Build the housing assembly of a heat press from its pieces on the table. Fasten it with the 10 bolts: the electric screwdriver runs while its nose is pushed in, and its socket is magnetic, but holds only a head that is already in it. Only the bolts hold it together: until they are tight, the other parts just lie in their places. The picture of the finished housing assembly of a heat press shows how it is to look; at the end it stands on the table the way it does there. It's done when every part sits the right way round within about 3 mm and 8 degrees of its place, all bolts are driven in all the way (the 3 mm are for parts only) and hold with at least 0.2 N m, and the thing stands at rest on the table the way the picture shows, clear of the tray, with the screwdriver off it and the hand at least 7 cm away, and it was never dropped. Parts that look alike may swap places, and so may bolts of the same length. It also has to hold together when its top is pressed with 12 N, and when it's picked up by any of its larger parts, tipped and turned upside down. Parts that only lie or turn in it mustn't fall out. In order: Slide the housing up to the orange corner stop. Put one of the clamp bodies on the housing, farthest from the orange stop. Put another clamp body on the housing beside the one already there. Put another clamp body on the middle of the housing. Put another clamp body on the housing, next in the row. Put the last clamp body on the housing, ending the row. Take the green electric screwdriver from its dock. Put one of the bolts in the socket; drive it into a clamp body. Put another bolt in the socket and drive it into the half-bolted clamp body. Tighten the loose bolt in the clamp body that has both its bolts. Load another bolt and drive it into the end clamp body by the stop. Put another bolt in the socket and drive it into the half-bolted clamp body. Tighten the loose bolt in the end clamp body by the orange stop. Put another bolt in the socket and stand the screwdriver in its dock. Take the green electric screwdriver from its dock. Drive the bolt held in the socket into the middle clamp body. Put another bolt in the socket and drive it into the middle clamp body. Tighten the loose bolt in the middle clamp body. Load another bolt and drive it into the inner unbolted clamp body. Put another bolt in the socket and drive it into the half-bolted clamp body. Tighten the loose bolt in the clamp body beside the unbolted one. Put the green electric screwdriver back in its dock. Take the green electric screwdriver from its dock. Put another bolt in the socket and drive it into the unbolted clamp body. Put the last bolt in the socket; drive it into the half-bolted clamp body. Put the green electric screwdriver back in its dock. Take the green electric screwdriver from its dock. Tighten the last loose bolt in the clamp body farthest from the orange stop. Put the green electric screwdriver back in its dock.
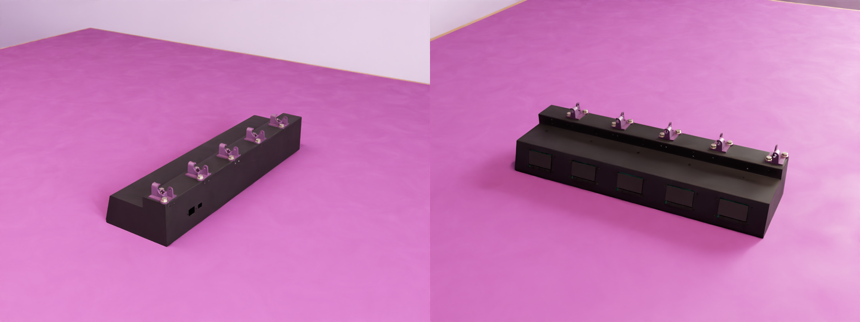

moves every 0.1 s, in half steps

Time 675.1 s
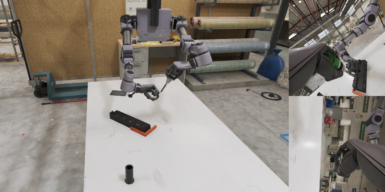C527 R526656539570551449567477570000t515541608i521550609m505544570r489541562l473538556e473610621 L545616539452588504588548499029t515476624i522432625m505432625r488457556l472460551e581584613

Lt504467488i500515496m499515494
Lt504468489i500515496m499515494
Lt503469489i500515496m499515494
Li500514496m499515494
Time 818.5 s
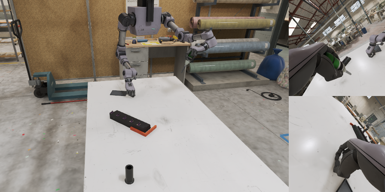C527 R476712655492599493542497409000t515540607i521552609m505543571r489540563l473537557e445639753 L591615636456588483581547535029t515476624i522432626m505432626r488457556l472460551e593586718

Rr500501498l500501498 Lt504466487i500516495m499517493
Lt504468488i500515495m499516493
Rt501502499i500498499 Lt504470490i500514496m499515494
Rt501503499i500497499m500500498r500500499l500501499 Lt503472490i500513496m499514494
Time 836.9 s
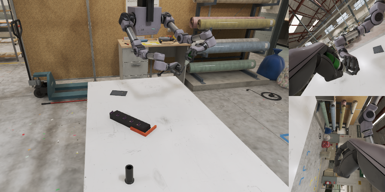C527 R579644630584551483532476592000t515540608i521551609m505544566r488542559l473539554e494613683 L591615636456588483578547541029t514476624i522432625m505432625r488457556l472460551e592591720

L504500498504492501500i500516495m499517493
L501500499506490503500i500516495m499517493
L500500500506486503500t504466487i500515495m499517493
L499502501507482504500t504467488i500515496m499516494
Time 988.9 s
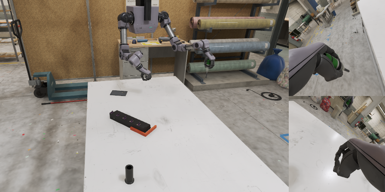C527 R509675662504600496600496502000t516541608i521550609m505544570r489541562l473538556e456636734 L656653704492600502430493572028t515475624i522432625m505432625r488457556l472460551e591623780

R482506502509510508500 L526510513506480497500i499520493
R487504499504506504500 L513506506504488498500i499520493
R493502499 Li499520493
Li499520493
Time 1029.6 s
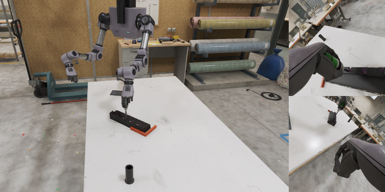C527 R356676647500600501553500415000t516541608i521550609m505544570r489541562l473538556e388636730 L473671547500600507510493599028t515475624i522432625m505432625r488457556l472460551e497625646

Li499520493
Li499520493
Li499520493
Li499520493
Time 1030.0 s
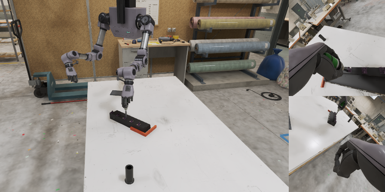C527 R356676647500600501553500415000t516541608i521550609m505544570r489541562l473538556e388636730 L473671547500600507510493599028t515475624i522432625m505432625r488457556l472460551e497625646

Li499520493
Li499520493
Li499520493
Li499520493
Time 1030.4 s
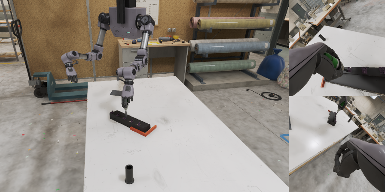C527 R356676647500600501553500415000t516541608i521550609m505544570r489541562l473538556e388636730 L473671547500600507510493599028t515475624i522432625m505432625r488457556l472460551e497625646

Li499520493
L500510506i499520493
L502508504i499520493
L500504503i499520493
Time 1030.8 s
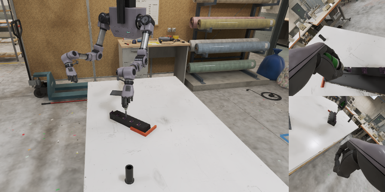C527 R356676648500600501553501415000t516541608i521550609m505544570r489541562l473538556e388636730 L473671547500600507510493599028t515475624i522432625m505432625r488457556l472460551e497625646

L500500500i499520493
L500500500i499520493
L501502499503500503500i499520493
L507504495506500508500i499520493
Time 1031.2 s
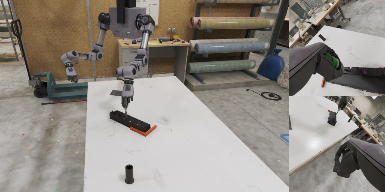C527 R356676648500600501553501415000t516541608i521550609m505544570r489541562l473538556e388636730 L473670547499600509510492599028t515475624i522432625m505432625r488457556l472460551e497624645

L515504492508500515500i499520493
L521506492510500519500i499520493
L523506489512500522500i499520493
L523508489513502525500t502467487i499520493
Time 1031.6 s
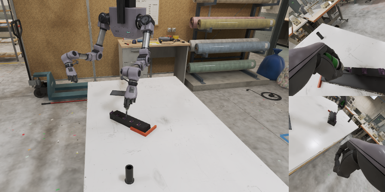C527 R356676648500600501553500415000t516541608i521550609m505544570r489541562l473538556e388636730 L476670545486598516512486598028t515475624i522432625m505432625r488457556l472460551e503622641

L525508490513500525500i499520493
L524510492513500525500i499520493
L522512490513500525500t503466487i499520493
L518510492511500521500i499520493
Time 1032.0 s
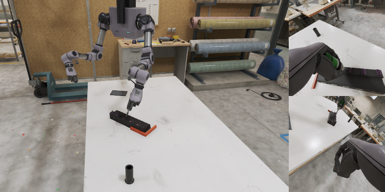C527 R356676648500600501553500415000t516541608i521550609m505544570r489541562l473538556e388636730 L481671542469592524515480597028t514475624i522432625m505432625r488457556l472460551e510617635

L514508494508500515500t503465487i499520493
L507504498i499520493
L503498500i499520493
L503492500t503466487i499520493
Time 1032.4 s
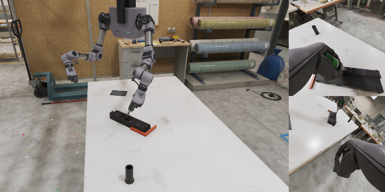C527 R356676648500600501553501415000t516541608i521550609m505544570r489541562l473538556e388636730 L483672542463589528517477596028t514474624i522432625m505432625r488457556l472460551e512614632

L504484498t503467488i499520494
L506478497t503468488i499519494m499519491
L507480495t503467488i499520494m499520491
L504486496i499519493m499519491
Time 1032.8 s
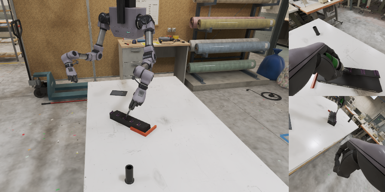C527 R356676648500600501553501415000t516541608i521550609m505544570r489541562l473538556e388636730 L484669541463589527517477596028t514475624i522432625m505432625r488457556l472460551e514614632

Lt503468488i499519493
Li499519494
Li499519494
Lt503467487i499520493m499520491
Lt503467488i499520493
Li499520493
Li499519493m499519491
Lt503468489i499519494m499519492
Lt503469489i499518494m499518492
Li500518494m499518492
Lt503470490i500518494m499518492
Lt504468489i499519494m499519492
Lt504467488i499519493m499519491
Li499519493m499519491
Li499519493m499519491
Li499519494
Lt504466487i499520493m499520491
Li499520493
Li499520493
Li499520493
Li499520493
Li499520493
Li499520493
Li499520493
Li499520493
Li499520493
Li499520493
Li499520493
Li499520493
Li499520493
Li499520493
Li499520493
Li499520493
Li499520493
Li499520493
Li499520493
Li499520493
Li499520493
Li499520493
Li499520493
Li499520493
Li499520493
Li499520493
Li499520493
Li499520493
Li499520493
Li499520493
Li499520493
Li499520493
Li499520493
Li499520493
Li499520493
Li499520493
Li499520493
Li499520493
Li499520493
Li499520493
Li499520493
Li499520493
Li499520493
Li499520493
Li499520493
Li499520493
Li499520493
Li499520493
Li499520493
Li499520493
Li499520493
Li499520493
Li499520493
Li499520493
Li499520493
Li499520493
Li499520493
Li499520493
Li499520493
Li499520493
Li499520493
Lt505466487i499520493
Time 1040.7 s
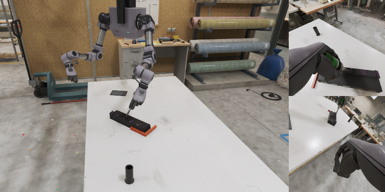C527 R356676648500600501553501415000t516541608i521550609m505544570r489541562l473538556e388636730 L484668541463589527517477596028t514475624i522432625m505432625r488457556l472460551e514614632

Li499520493
Li499520493
Li499520493
Li499520493
Li499520493
Li499520493
Li499520493
Lt504466487i499520493
Li499520493
Li499520493
Li499520493
Li499520493
Li499520493
Li499520493
Li499520493
L500498500i499520493
L496494502498500496500i499520493
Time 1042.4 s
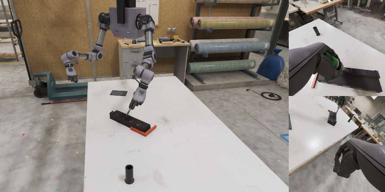C527 R356676648500600501553501415000t516541608i521550609m505544570r489541562l473538556e388636730 L484668541463589527517477596028t515475624i522432625m505432625r488457556l472460551e514614632

L490490505495500490500i499520493
L481488507491500483500i499520493
L472488510488500478500i499520493
L463486515486500474500i499520493
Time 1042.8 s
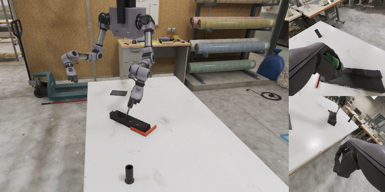C527 R356676648500600501553501415000t516541608i521550609m505544570r489541562l473538556e388636730 L481666543474594522514482597028t515475624i522432625m505432625r488457556l472460551e510618636

L456490516486500471500t503466487i499520493
L451494512486500474500i499520493
L451498510489500477500i499520493
L459502506490500481500i499520493
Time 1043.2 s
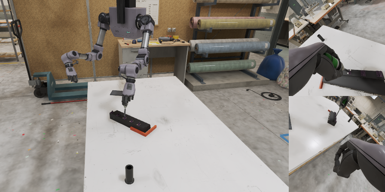C527 R356676648500600501553501415000t516541608i521550609m505544570r489541562l473538556e388636730 L472665545493599512511489599028t514475624i522432625m505432625r488457556l472460551e498622642

L471504506492502488500i499520493
L486504504495502493500i499520493
L496504502i499520493
Li499520494
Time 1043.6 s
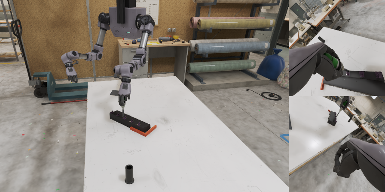C527 R356676648500600501553501415000t516541608i521550609m505544570r489541562l473538556e388636730 L468667546499600508511492599028t514475624i522432625m505432625r488457556l472460551e494623644

Li499520494
Li499520494
Lt504467488i499519493m499519491
Lt504469489i499519494m499519492
Li500518494m499518492
Lt503469489i500518494m499518492
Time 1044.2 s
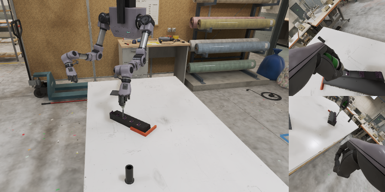C527 R356676648500600501553501415000t516541608i521550609m505544570r489541562l473538556e388636730 L468667546499600508511492599028t515475624i522432625m505432625r488457556l472460551e494623644

Li500518494m499518492
Li500518494m499518492
Li500518494m499518492
Li500518494m499518492
Li499519494m499518492
Li499519494m499518492
Li499519494m499518492
Li500518494m499518492
Li500518494m499518492
Li500518494m499518492
Li500518494m499518492
Li500518494m499518492
Li499519494m499518492
Li499519494m499518492
Li499518494m499518492
Li500518494m499518492
Li500518494m499518492
Li500518494m499518492
Li499519494m499518492
Li499519494m499518492
Li499519494m499518492
Li500518494m499518492
Li500518494m499518492
Li500518494m499518492
Li499518494m499518492
Li499519494m499518492
Li499519494m499518492
Li499519494m499518492
Li499518494m499518492
Li500518494m499518492
L500498497i500518494m499518492
L498502496i499519494m499518492
L500504494i499519494m499518492
L500504497i499519494m499518492
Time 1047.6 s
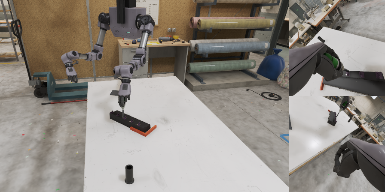C527 R356676648500600501553501415000t516541608i521550609m505544570r489541562l473538556e388636730 L468668546499600509511492599028t515475624i522432625m505432625r488457556l472460551e493622643

L501502499i499518494m499518492
L500502500i499518494m499518492
L500504500i499518494m499518492
L500504503i499519494m499518492
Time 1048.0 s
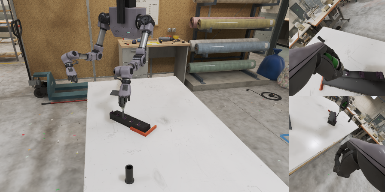C527 R356676648500600501553501415000t516541608i521550609m505544570r489541562l473538556e388636730 L468669546499600508511492599028t515475624i522432625m505432625r488457556l472460551e493622644

L502506504i499519494m499518492
L502508504i499519494m499518492
L502510504i499518494m499518492
L499512504i499518494m499518492
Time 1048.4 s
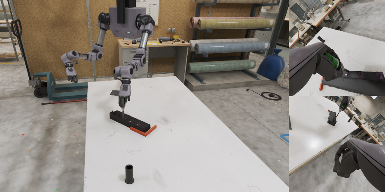C527 R356676648500600501553501415000t516541608i521550609m505544570r489541562l473538556e388636730 L468669546499600508511492599028t515475624i522432625m505432625r488457556l472460551e494623644

L499512504i499518494m499518492
L500514506i499519494m499518492
L500516506i499519494m499518492
L502516504i499519494m499518492
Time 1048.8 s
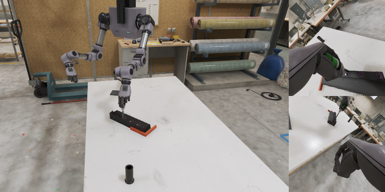C527 R356676648500600501553501415000t516541608i521550609m505544570r489541562l473538556e388636730 L468670546499600508511492599028t514475624i522432625m505432625r488457556l472460551e493623644

L502512504i499519494m499518492
Li499519494m499518492
Li499519494m499518492
Li499519494m499518492
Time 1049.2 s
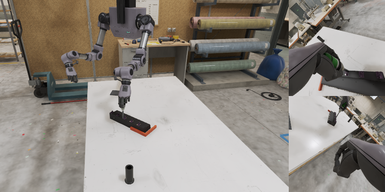C527 R356676648500600501553501415000t516541608i521550609m505544570r489541562l473538556e388636730 L468670546499600508511492599028t514475624i522432625m505432625r488457556l472460551e493623644

Li499519494m499518492
Li499519494m499518492
Li499519494m499518492
Li499519494m499518492
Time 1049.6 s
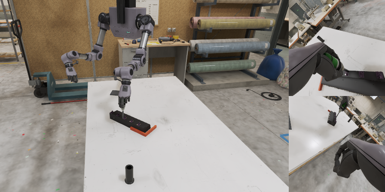C527 R356676648500600501553501415000t516541608i521550609m505544570r489541562l473538556e388636730 L468670546499600508511492599028t514475624i522432625m505432625r488457556l472460551e493623644

Li499519494m499518492
Li499519494m499518492
Li499519494m499518492
Li499519494m499518492
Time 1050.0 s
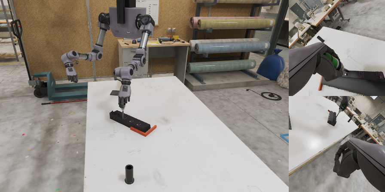C527 R356676648500600501553501415000t516541608i521550609m505544570r489541562l473538556e388636730 L468670546499600508511492599028t514475624i522432625m505432625r488457556l472460551e493623644

Li499519494m499518492
Li499519494m499518492
Li499519494m499518492
Li499519494m499518492
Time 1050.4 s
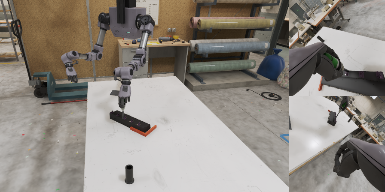C527 R356676648500600501553501415000t516541608i521550609m505544570r489541562l473538556e388636730 L468670546499600508511492599028t515475624i522432625m505432625r488457556l472460551e494623644

Li499519494m499518492
Lt500468489i499519493m499517492
Li499519494m499518492
Li499519494m499518492
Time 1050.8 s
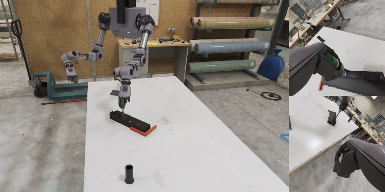C527 R356676648500600501553501415000t516541608i521550609m505544570r489541562l473538556e388636730 L468671546499600508511492599028t515475624i522432625m505432625r488457556l472460551e493623644

Lt502467488i499519494m499518492
Li499519493m499518492
Li499519493m499518492
Li499519493m499518492
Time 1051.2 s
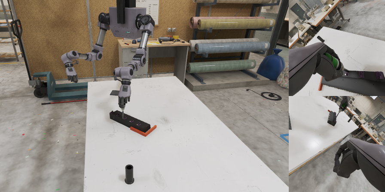C527 R356676648500600501553501415000t516541608i521550609m505544570r489541562l473538556e388636730 L468671546499600508511492599028t515475624i522432625m505432625r488457556l472460551e493623644

Li499520494m499519492
Lt503466487i499520493m499519491
Lt503465487i499520493
Lt503466487i499520493
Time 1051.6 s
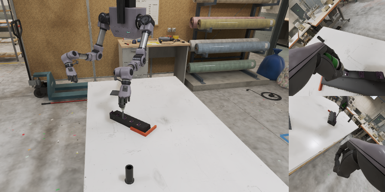C527 R356676648500600501553501415000t516541608i521550609m505544570r489541562l473538556e388636730 L468671546499600508511492599028t515475624i522432625m505432625r488457556l472460551e493623644

Li499520493
Li499520493
Li499520494
Li499520494
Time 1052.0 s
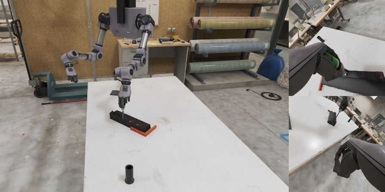C527 R356676648500600501553501415000t516541608i521550609m505544570r489541562l473538556e388636730 L468671546499600508511492599028t515475624i522432625m505432625r488457556l472460551e493623644

L500508503i499520494
L500506503t502467488i499519493m499518492
L500504500t502468488i499519493m499518492
L500502500t502469489i499518494m499518492
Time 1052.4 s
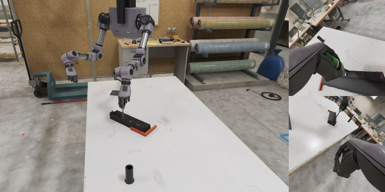C527 R356676648500600501553501415000t516541608i521550609m505544570r489541562l473538556e388636730 L468670546499600508511492599028t515475624i522433625m505432625r488457556l472460551e493623644

L499502501498500496500i499518494
L493502505497500492500t502468489i499519494m499518492
L485504511493500483500i499519494m499518492
L478506515490500478500i499519494m499518492
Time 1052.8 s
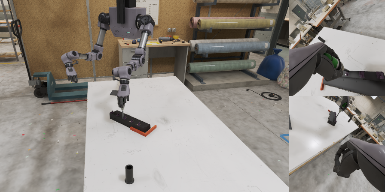C527 R356676648500600501553501415000t516541608i521550609m505544570r489541562l473538556e388636730 L466670546505600506511494599028t515475624i522432625m505432625r488457556l472460551e490623645

L475508515487500475500i499519494m499518492
L474510514489500474500i499518494m499518492
L474512514489500474500t502469489i499518494m499517492
L477512514489500474500i499518494m499517492
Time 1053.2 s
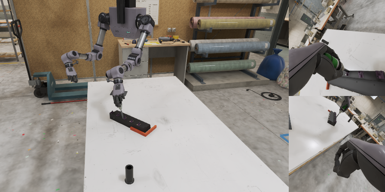C527 R356676648500600501553501415000t516541608i521550609m505544570r489541562l473538556e388636730 L461671549523597497510501599028t514475624i522432625m505432625r488457556l472460551e482623650

L479512514489500477500i499518494m499517492
L483512509490500481500t502468489i499519494m499518492
L490508505495500488500i499519494m499518492
L496502504i499519494m499518492
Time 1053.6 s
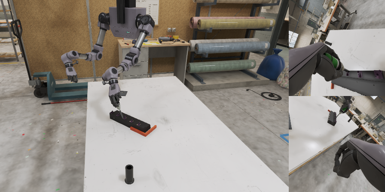C527 R356676648500600501553501415000t516541608i521550609m505544570r489541562l473538556e388636730 L457672550535593491510506599028t514475624i522433625m505432625r488457556l472460551e477622652

L497494503499500499500i499518494m499518492
L495486506t503469489i499518494m499518492
L493480505i499518494m499518492
L492478503i499518494m499517492
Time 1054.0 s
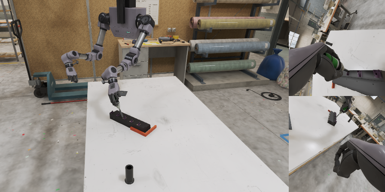C527 R356676648500600501553501415000t516541608i521550609m505544570r489541562l473538556e388636730 L457670552536593490510506599028t514475624i522432625m505432625r488457556l472460551e477623653

Li499518494m499518492
L499494499i499518494m499518492
Li499518494m499518492
Li499518494m499518492
Li499518494m499518492
